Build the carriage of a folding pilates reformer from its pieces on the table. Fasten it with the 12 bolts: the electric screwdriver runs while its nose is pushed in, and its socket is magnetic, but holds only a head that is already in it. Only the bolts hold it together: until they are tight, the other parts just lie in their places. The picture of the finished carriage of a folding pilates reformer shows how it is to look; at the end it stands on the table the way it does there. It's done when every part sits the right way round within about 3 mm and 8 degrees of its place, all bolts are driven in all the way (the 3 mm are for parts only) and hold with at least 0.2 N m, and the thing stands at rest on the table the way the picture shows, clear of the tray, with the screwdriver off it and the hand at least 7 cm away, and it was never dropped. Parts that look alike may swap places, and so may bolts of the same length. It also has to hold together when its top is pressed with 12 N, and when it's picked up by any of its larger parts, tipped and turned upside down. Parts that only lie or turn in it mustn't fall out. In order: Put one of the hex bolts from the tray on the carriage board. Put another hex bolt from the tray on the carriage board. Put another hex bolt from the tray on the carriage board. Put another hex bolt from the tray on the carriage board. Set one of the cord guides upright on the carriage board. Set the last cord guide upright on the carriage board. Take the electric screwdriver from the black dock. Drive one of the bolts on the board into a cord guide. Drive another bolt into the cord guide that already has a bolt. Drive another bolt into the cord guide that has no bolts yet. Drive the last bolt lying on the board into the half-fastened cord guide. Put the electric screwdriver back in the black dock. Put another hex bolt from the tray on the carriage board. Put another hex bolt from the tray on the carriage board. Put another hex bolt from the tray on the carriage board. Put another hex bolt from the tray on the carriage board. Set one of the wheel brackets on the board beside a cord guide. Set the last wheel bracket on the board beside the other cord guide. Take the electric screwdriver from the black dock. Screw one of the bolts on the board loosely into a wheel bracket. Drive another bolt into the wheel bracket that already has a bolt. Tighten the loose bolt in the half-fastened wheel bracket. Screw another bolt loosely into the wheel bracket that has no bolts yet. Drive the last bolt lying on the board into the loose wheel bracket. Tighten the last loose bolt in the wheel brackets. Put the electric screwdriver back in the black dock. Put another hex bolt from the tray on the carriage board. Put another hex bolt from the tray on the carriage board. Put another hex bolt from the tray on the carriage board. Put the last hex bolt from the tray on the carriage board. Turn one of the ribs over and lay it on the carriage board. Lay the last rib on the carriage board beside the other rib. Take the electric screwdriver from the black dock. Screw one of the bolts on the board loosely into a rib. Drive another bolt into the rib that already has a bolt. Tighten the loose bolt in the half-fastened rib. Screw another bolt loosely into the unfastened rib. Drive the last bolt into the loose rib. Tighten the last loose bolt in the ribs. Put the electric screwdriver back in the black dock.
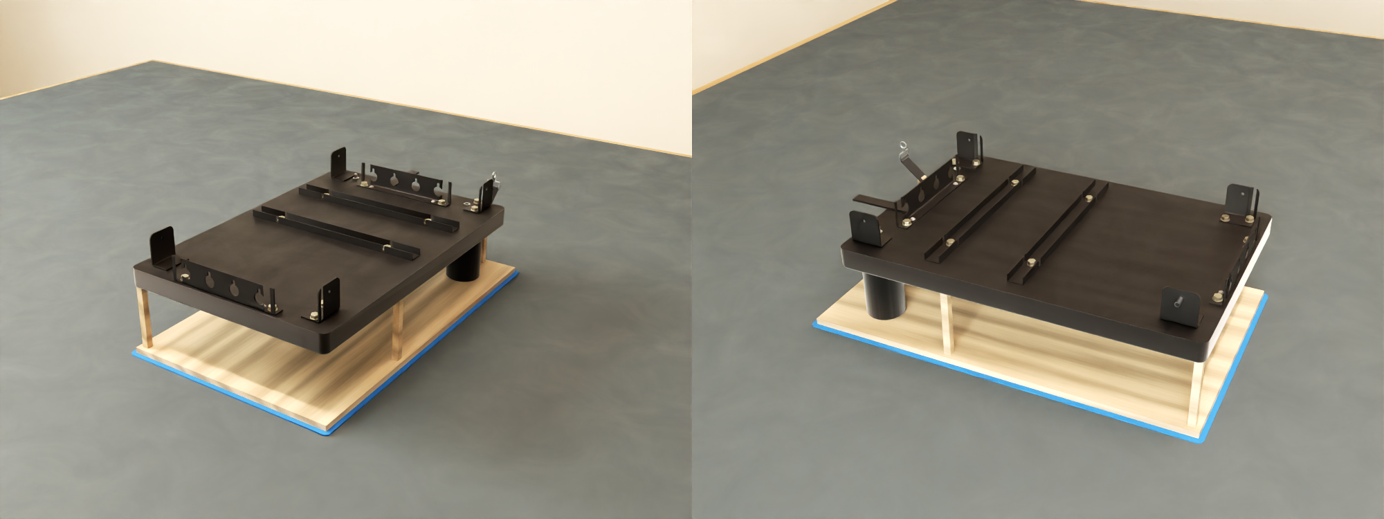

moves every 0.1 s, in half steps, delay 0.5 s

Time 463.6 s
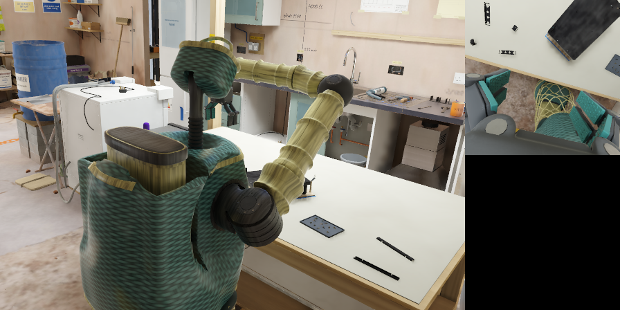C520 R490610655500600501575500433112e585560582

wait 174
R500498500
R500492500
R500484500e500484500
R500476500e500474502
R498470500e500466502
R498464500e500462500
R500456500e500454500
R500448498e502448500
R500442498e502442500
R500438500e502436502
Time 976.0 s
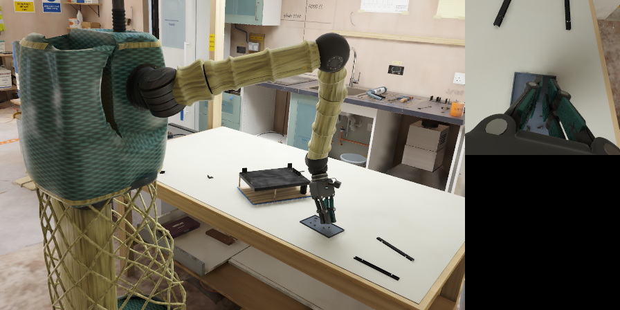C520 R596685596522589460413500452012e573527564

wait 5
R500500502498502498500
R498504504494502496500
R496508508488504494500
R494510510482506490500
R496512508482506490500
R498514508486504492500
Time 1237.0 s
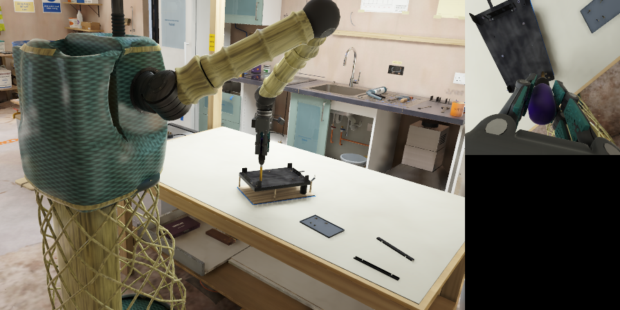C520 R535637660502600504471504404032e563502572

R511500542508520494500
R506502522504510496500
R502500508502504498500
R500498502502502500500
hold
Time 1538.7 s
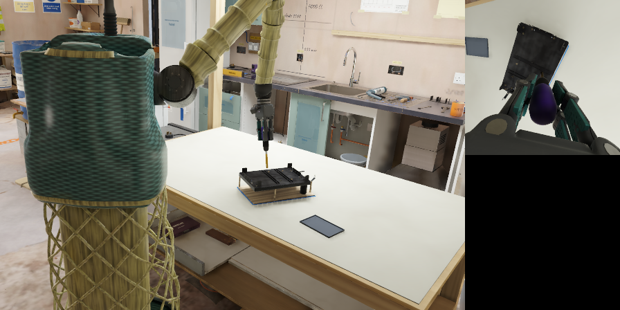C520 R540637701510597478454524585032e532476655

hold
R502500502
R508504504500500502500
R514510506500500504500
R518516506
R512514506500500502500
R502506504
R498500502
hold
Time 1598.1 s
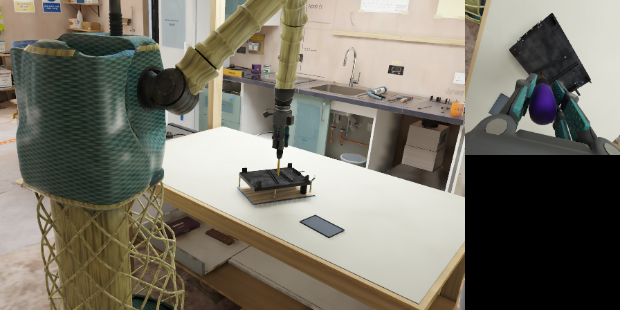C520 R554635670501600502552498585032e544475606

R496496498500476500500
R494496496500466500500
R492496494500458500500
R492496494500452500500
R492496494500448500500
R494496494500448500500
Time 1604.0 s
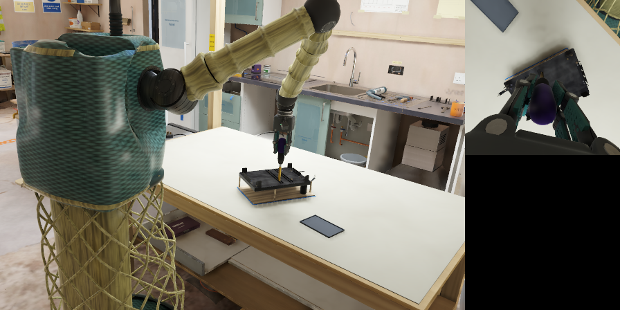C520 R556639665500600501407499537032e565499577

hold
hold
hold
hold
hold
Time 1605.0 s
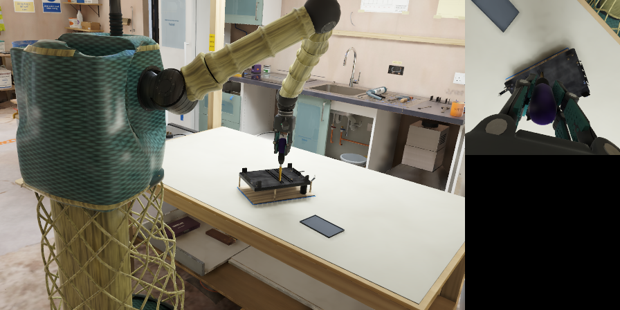C520 R556639665500600501407499537032e565499577

R498488508
R500490512
R502498514
R502504512
R502506508
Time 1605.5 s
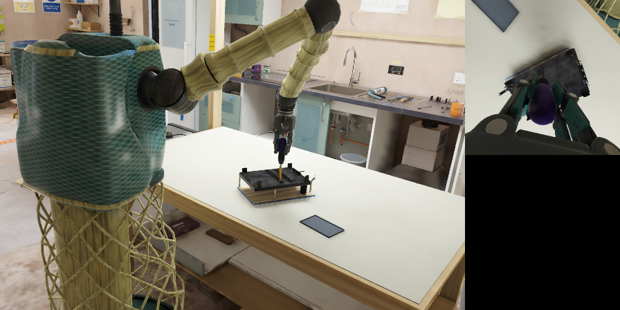C520 R556639665500600501407499537032e565499577

R500504504
hold
hold
hold
hold
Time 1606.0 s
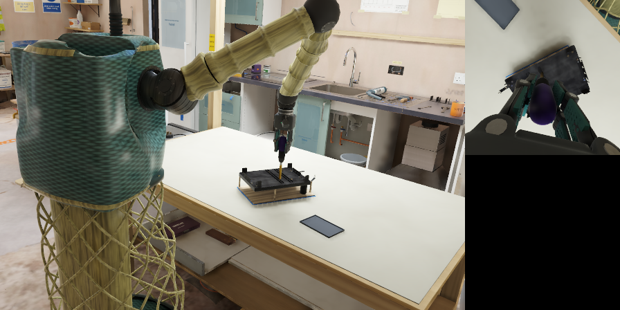C520 R557639668500600501407499537032e565500580

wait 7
R498498500
R498500500
hold
R498500500
hold
hold
R500500498
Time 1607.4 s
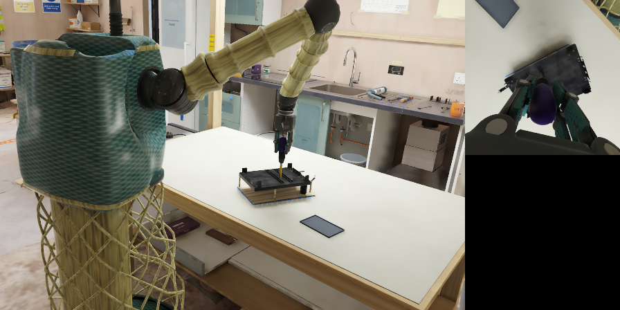C520 R557639668500600501407499537032e566500580

hold
R500500502
hold
R496498502
hold
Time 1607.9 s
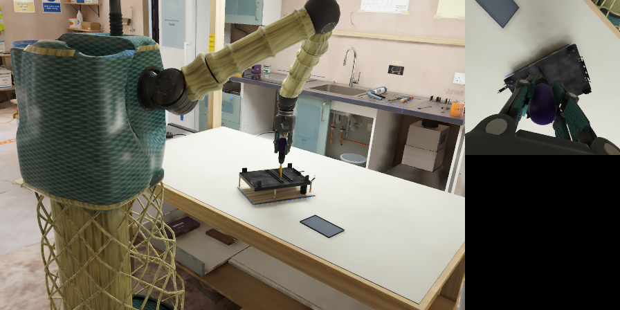C520 R557640668500600501407499537032e566500580

R496500498
hold
R500500500
hold
hold
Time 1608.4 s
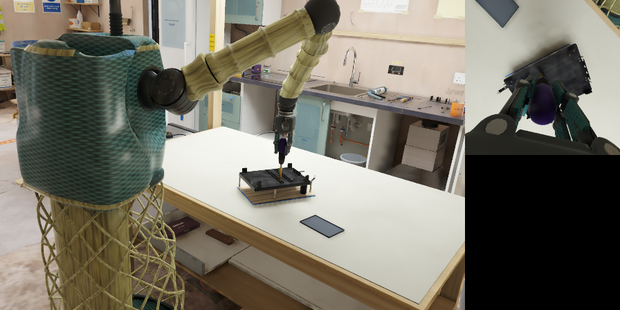C520 R557641668500600501407499537032e566500581

hold
hold
Re506510494
hold
hold
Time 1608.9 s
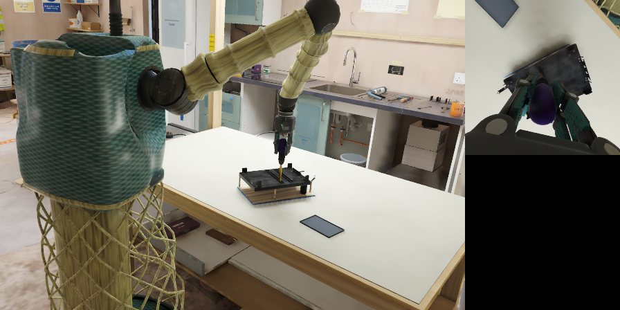C520 R557641668499600501407499537032e566500581

hold
hold
hold
hold
hold
hold
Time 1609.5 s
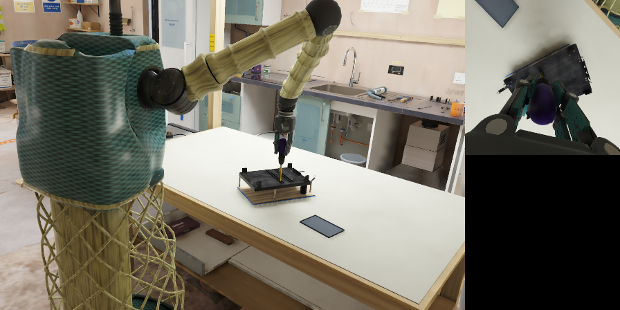C520 R557641668499600501407499537032e567502580

hold
hold
hold
hold
hold
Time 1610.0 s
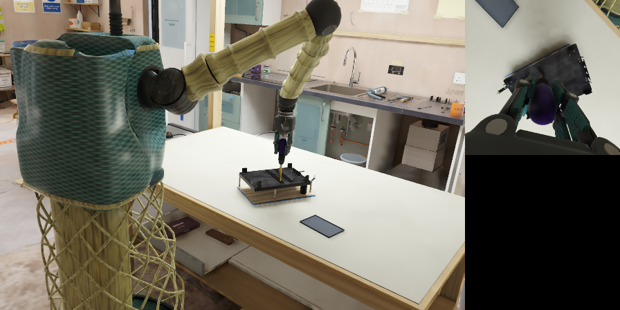C520 R557641668500600501407499537032e567502580

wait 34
R500500500
R502500498
R502500500
R500500502
R498500504
R496500504
R496500502
R496498498
hold
R498500498
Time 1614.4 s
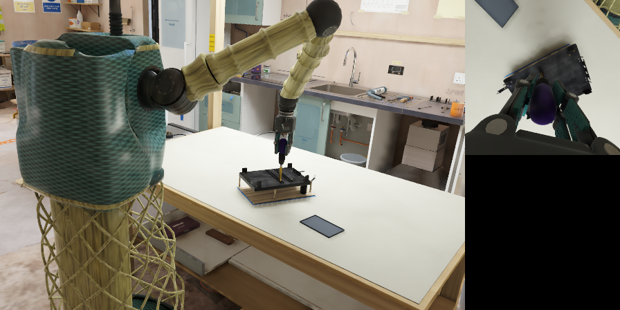C520 R557641668499600501407499537032e567502580

R498500498
R500500498
hold
R500500500
R500500502
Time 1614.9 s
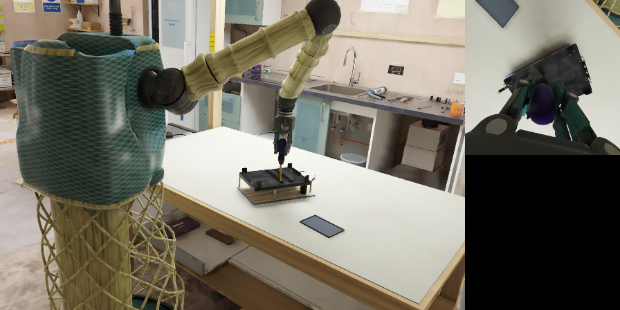C520 R557641668500600501407500537032e567501580

hold
R498498502
hold
R498500500
hold
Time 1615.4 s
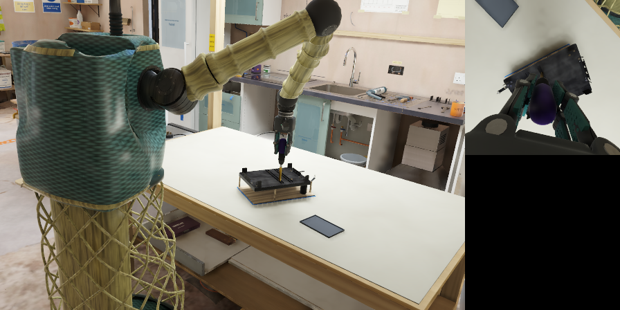C520 R557641668499600501407499537032e567502579

hold
hold
hold
hold
Re504510494
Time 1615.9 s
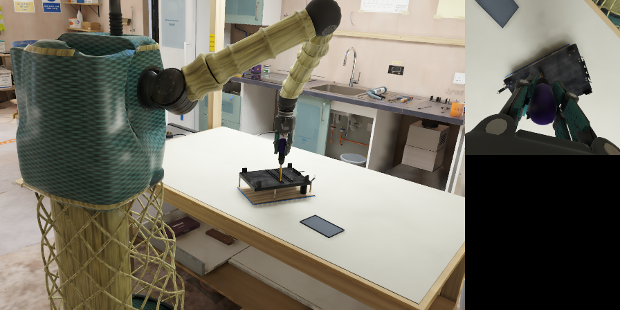C520 R557641668500600501407499537032e567502580

hold
hold
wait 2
R498504500
R498508500
R500510500
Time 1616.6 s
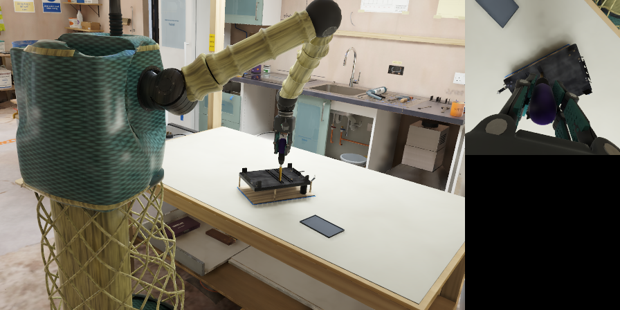C520 R557641668500600501407499537032e567503579

R500510500
hold
hold
hold
R498508500
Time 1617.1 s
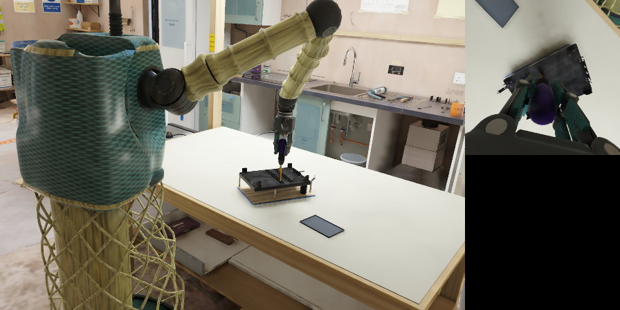C520 R557641668500600501407500537032e567503580

hold
R500508500
hold
hold
hold
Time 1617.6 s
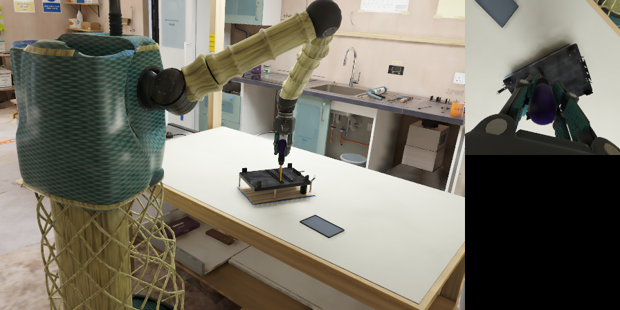C520 R557642668500600501407499537032e567503580

hold
R498508500
hold
hold
R500508500
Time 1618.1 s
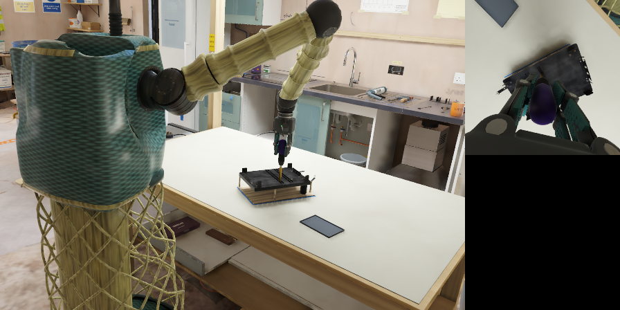C520 R557642668500600501407499537032e568503580

hold
hold
hold
hold
R500508500
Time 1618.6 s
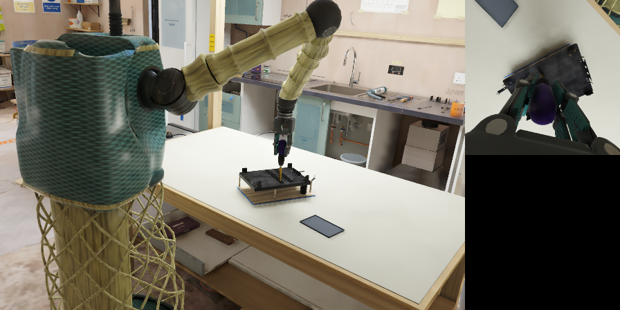C520 R557642668500600501407500537032e567503580

hold
hold
hold
R498508500
hold
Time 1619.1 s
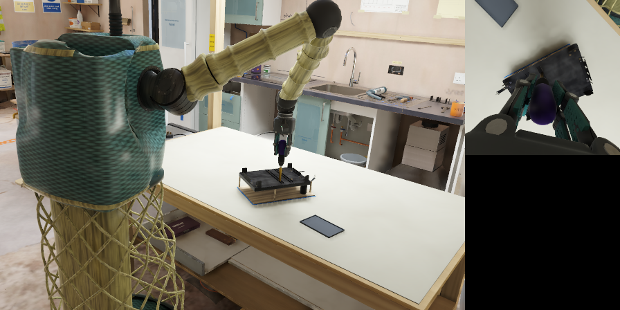C520 R557642668500600501407500537032e568503580

hold
hold
R500508500
hold
hold
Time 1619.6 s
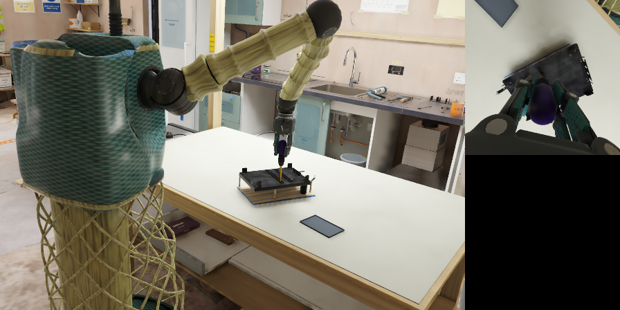C520 R557643668500600501407500536032e568503580

hold
hold
hold
Re506512496
hold
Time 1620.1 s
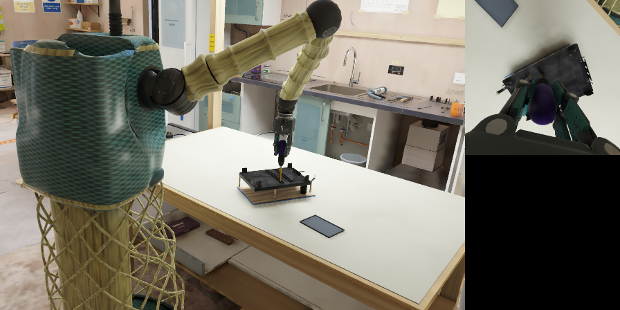C520 R557643668500600501407500537032e568503580

hold
hold
hold
hold
hold
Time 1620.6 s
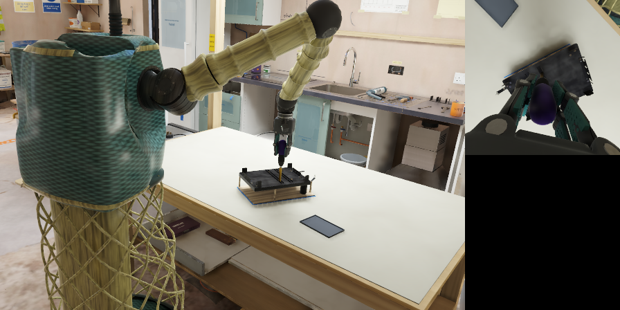C520 R557643668500600501407500537032e568504580

hold
R500506500
R498502500
R498494500
R498488500
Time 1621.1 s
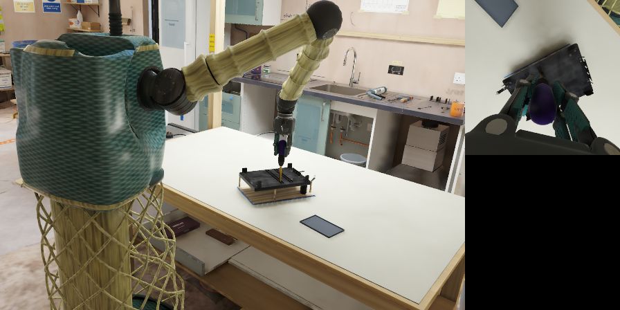C520 R557643668500600501407500537032e568504580

R496482502
R494472510
R486472526
R479478544
R471484564
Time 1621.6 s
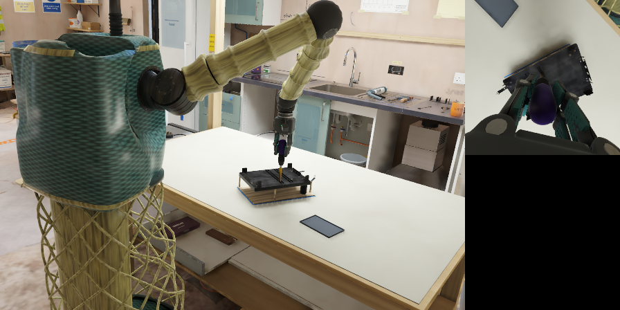C520 R557641668500600501407500537032e568504578

R467484576
R469486570
R473490556
R480496536
R488500520
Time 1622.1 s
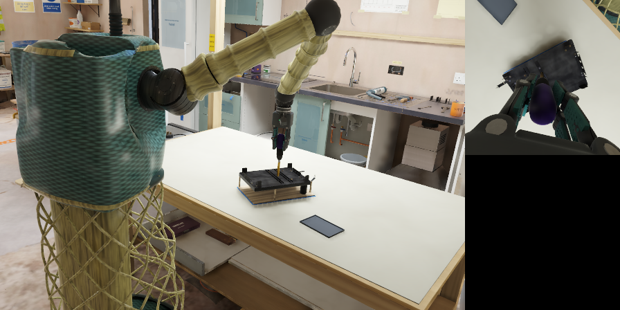C520 R553636676500600501407499537032e566500587

R496500508
hold
hold
hold
hold
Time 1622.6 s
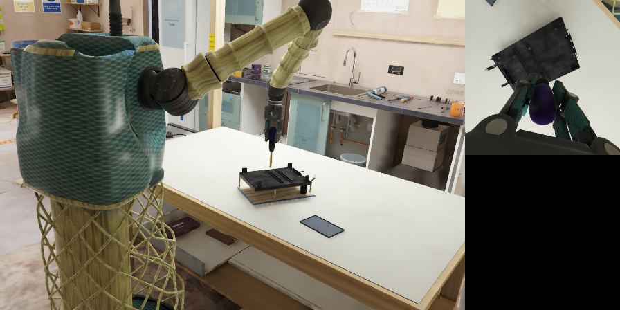C520 R547634691500600501407500537032e563499601

hold
hold
hold
hold
hold
hold
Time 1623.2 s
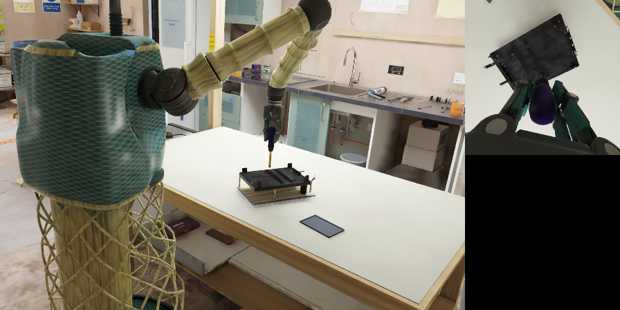C520 R547634692500600501407499537032e564499601

hold
R498498502
R498502504
R498506506
R500512506
R500516506
R500518504
R500514502
R498508500
R498504500
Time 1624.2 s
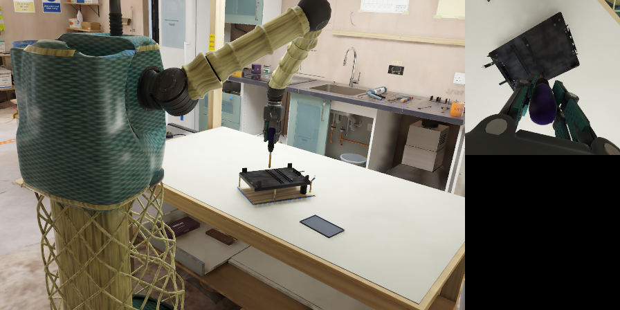C520 R547636693500600501407499537032e564500603

hold
R498498500
hold
hold
hold
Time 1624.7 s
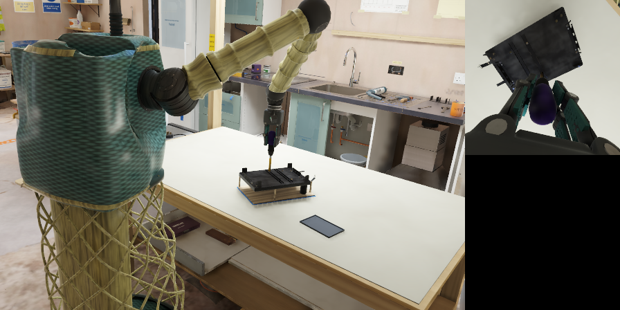C520 R547640693500600501407499537032e564501605

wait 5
R498498500
R498502500
R498508500
R498510500
hold
R500506500
R500506500
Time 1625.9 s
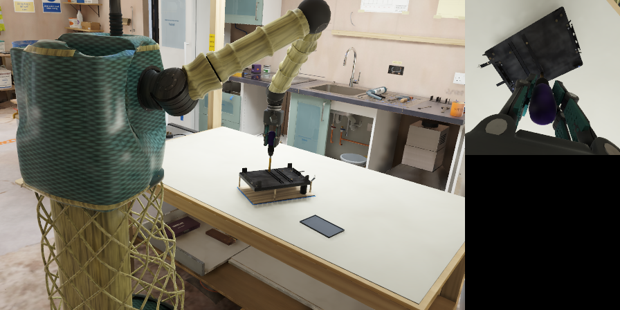C520 R547640693500600501407499537032e564502606

hold
hold
R500502500
hold
R500504498
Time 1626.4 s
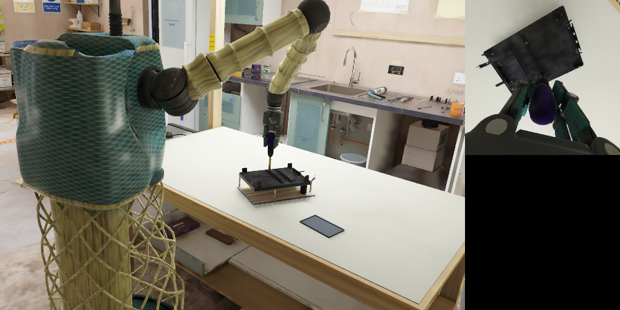C520 R547642693500600501407499537032e564502606

R498504500
hold
hold
R500504500
hold
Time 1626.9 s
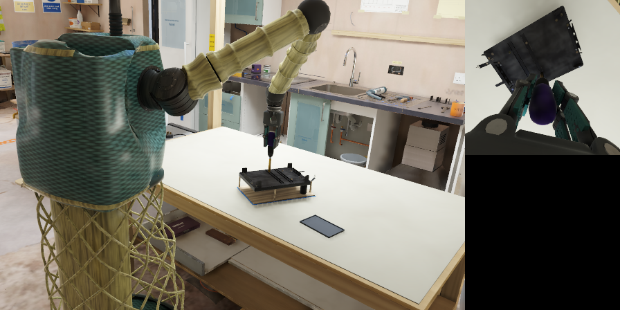C520 R547641693500600501407499537032e564502606

hold
hold
Re512518488
hold
hold
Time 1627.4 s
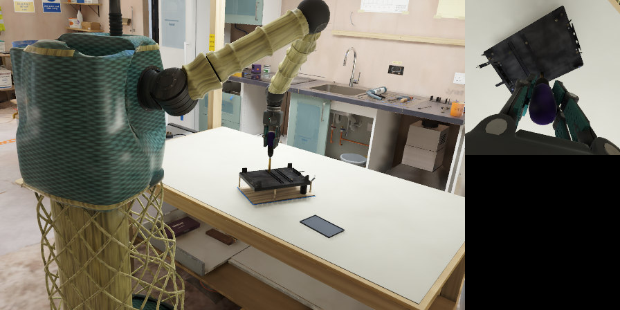C520 R547642693500600501407500537032e564502607

R500506498
R500510500
hold
hold
R500508498
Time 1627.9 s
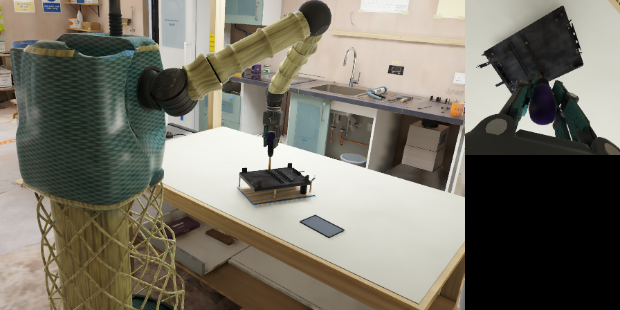C520 R547641693500600501407500537032e566504605

hold
hold
R500508500500500500500
hold
R500508500
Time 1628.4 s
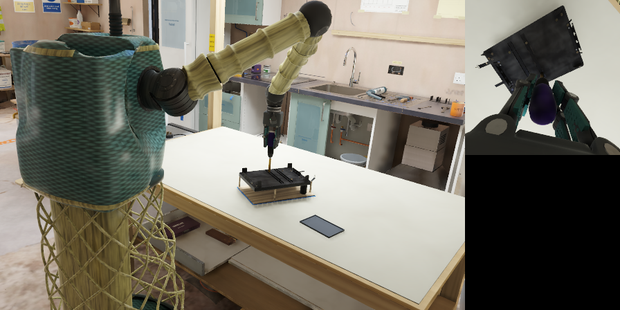C520 R547642693500600500407500537032e566504605

R500508498
hold
R500508498
hold
hold
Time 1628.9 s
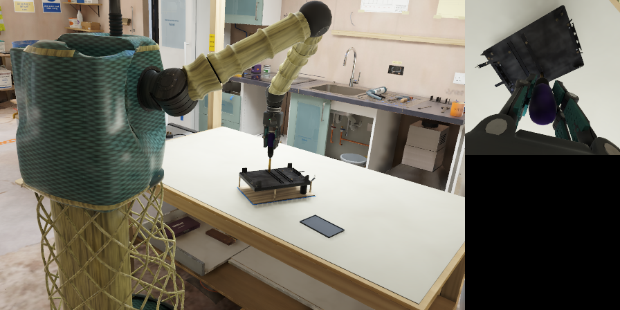C520 R547642693500600501407500536032e566504606

R500510500
hold
R500508498
R500508498
hold
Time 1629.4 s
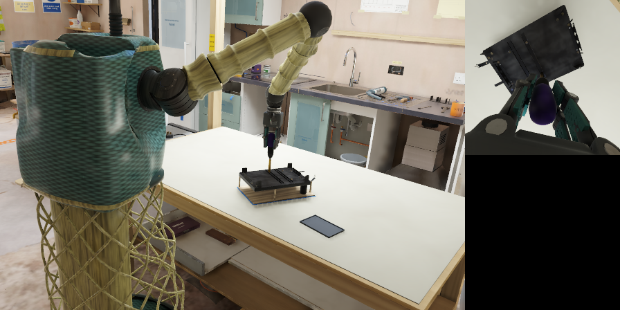C520 R547642693500600501407500536032e566504605

hold
hold
hold
hold
hold
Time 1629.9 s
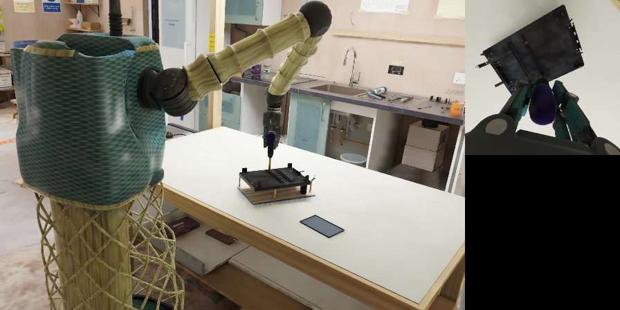C520 R547643693500600501407500536032e566504606

Re516524490
hold
R502510498
hold
hold
hold
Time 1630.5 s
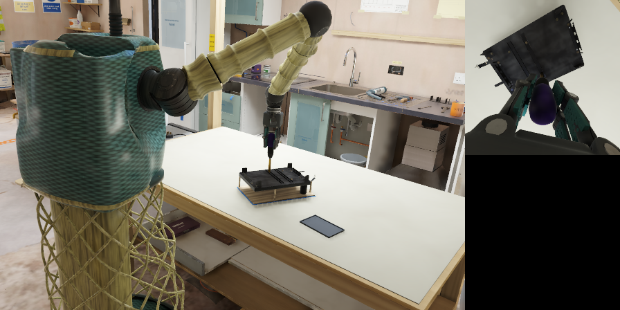C520 R547642693500600501407500537032e567506605

hold
hold
hold
hold
hold
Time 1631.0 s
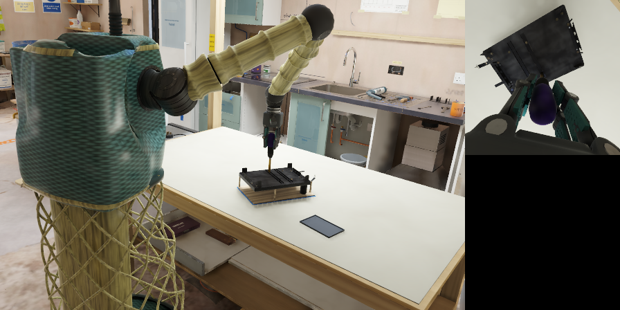C520 R547643693500600501407500536032e568507604

R500508500
R500506500
R498500498
R498492498
R500486500
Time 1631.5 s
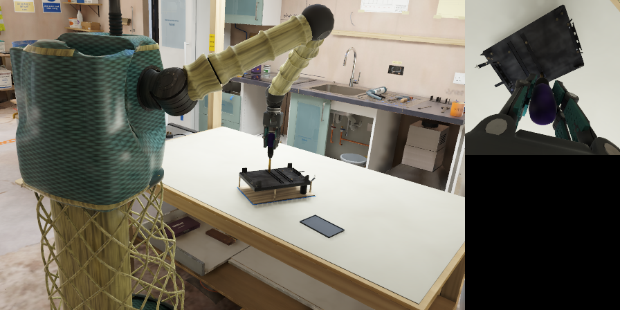C520 R547643693500600501407500536032e568507604

R504482500500502502500
R514478502498510504500
R526480504498518508500
R542486507498526512500
R556490509498534514500
R564494507498540518500
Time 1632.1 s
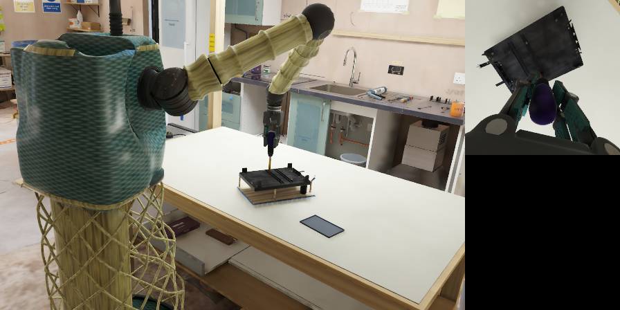C520 R547640693499600501407499537032e567506602

R564496505498542520500
R554498503500536516500
R544498501500528512500
R528500500500518508500
R512502500500510504500
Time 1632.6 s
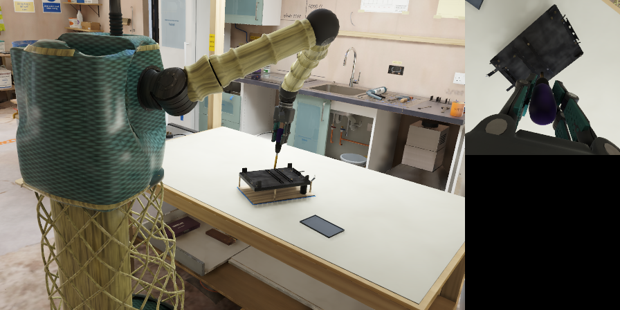C520 R560637695487599501422489561032e572512595

R502502502
R500498502
hold
hold
hold
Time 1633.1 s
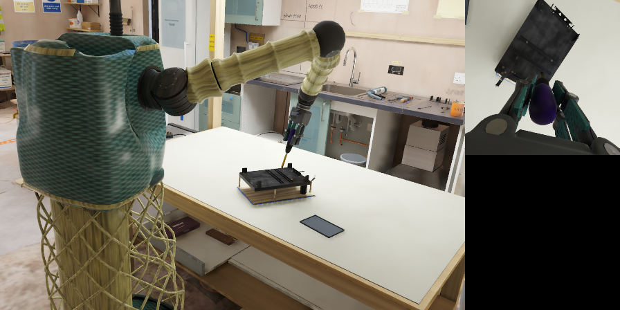C520 R571637695476597505440481578032e575519590

hold
hold
hold
hold
hold
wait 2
